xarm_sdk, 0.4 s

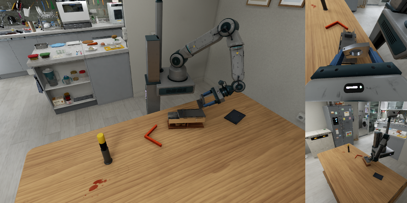R 160 -321 183, -83 16 -54, 5 97 22, 75. Base. Camera -274 -1138 811, 9 80 -59, 99 -12 -2
arm.set_servo_cartesian([160.1, -321.4, 182.6, 157.7, -54.5, -164.3])
arm.set_gripper_position(581)
base.move(0.0, 0.0, 0.0)

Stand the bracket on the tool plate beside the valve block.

arm.set_servo_cartesian([136.3, -347.2, 154.9, 179.6, -60.8, -184.3])
arm.set_gripper_position(501)
base.move(0.2, 0.0, 0.0)
